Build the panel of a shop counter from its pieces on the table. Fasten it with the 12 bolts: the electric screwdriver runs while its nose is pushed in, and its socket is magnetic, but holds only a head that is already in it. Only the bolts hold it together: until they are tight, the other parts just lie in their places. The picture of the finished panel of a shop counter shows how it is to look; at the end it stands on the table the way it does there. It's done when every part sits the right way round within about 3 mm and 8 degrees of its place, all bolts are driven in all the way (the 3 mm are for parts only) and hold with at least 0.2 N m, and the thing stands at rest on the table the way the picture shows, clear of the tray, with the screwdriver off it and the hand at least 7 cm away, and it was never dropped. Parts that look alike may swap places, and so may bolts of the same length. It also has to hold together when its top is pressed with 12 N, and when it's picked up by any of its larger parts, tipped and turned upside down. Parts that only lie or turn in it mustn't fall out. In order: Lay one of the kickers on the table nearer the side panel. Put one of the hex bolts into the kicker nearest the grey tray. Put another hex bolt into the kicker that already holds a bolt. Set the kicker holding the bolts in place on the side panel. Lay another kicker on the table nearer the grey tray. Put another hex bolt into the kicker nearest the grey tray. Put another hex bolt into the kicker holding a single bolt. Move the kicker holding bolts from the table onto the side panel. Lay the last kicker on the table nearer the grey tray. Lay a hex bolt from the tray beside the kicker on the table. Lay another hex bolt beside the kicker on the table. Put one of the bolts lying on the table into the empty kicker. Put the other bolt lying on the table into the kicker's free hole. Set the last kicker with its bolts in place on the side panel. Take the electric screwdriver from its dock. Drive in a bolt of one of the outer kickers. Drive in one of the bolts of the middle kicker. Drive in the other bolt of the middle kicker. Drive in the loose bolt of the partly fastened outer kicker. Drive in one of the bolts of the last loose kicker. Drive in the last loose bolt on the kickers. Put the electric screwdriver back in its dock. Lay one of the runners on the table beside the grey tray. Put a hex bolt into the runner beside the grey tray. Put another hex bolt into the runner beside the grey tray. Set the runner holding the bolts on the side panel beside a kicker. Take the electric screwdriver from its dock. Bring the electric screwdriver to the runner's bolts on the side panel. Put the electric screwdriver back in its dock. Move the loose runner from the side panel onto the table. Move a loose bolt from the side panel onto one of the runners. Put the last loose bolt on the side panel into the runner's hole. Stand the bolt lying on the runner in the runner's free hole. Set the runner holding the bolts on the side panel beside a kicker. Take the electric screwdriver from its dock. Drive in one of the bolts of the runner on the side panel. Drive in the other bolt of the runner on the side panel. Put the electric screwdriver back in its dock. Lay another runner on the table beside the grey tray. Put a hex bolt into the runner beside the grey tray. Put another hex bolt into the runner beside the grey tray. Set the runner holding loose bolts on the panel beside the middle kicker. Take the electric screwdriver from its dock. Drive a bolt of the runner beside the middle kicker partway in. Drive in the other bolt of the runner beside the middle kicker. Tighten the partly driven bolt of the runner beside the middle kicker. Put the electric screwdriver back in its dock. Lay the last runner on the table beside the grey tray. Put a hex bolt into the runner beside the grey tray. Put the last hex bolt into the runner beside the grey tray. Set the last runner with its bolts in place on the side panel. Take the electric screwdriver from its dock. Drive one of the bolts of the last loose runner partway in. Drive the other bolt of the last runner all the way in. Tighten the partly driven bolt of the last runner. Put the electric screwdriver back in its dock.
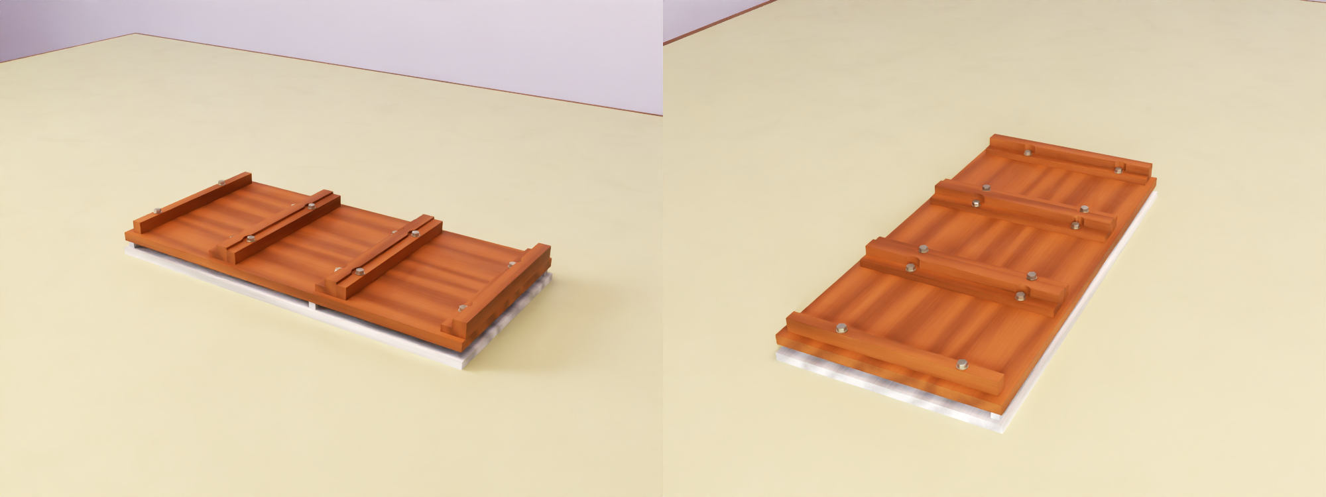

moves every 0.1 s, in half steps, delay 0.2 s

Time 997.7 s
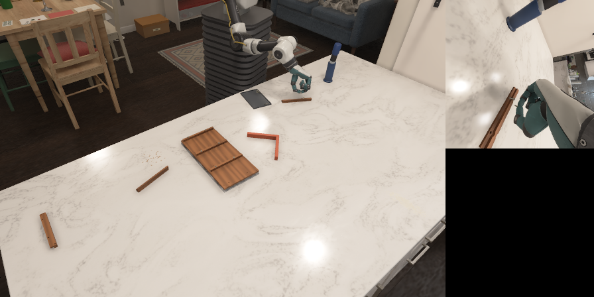C542 R588699566500588453599507513000t518540606i519553608m507543572r490540564l479539558e520668646

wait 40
R497496504497498499500
R495498503493498499500
R489500501488500499500
R481504502479500499500
R473508504471500496500
R466510503464498495500
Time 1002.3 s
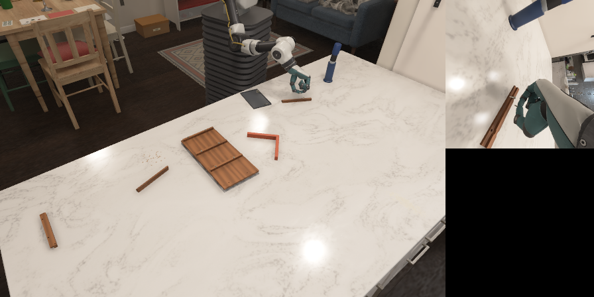C542 R587699565501584446599507513000t518540606i519553608m507543572r490540564l479539558e517671648

R463510502462498494500
R461512502460498494500
R463514502460498494500
R467512500463498495500
R471508500470498496500
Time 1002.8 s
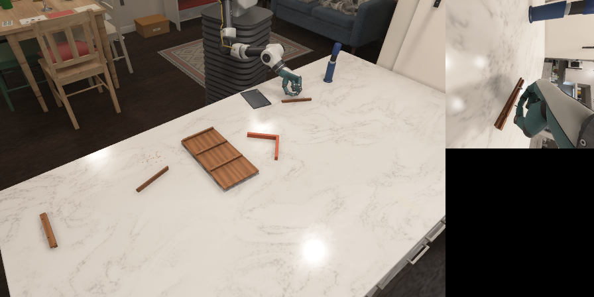C542 R578702564505563423599506512000t518540606i519553608m507543572r490540564l479539558e502679657

R480504500479500497500
R487500501487500500500
hold
hold
hold
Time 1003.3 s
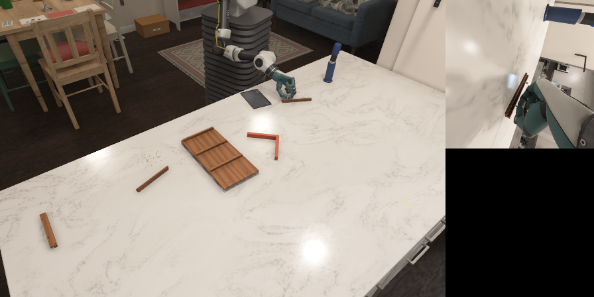C542 R574703564507549413599506512000t518540606i519553608m507543572r490540564l479539558e495681661

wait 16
R499498503
R499502503
R497504504
R498502505
R500500504
R502498504499500498500
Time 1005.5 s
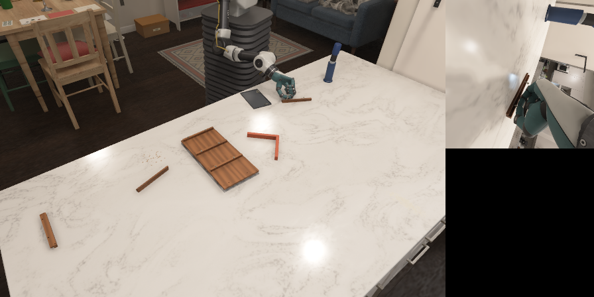C542 R573704564507549413599506512000t518540606i519553608m507543572r490540564l479539558e495681662

R503498501
R502498499
R504498498
hold
hold
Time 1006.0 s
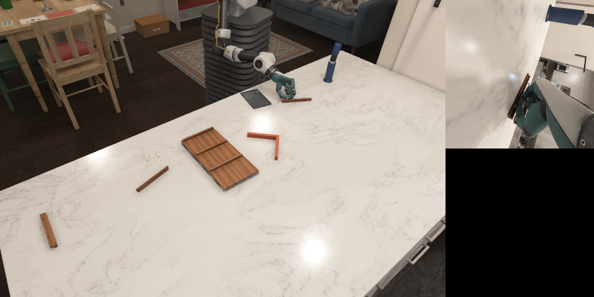C542 R574705564507549413599506512000t518540606i519553608m507543572r490540564l479539558e496681662

R497498504
R496498506
R497498504
hold
hold
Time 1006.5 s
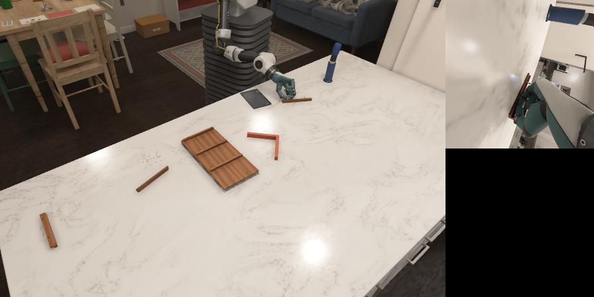C542 R574705564507549413599506512000t518540606i519553608m507543572r490540564l479539558e496681662

hold
hold
hold
hold
hold
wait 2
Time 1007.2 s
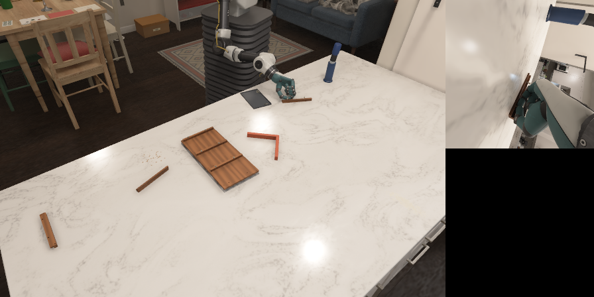C542 R574705564507549413599506512000t518540606i519553608m507543572r490540564l479539558e496681662

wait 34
Ri500499500
Ri500499500
Rt500498500i500502500
Rt500496500i500504500
Rt500495500i499506500
Rm500500501r500500501l500500501
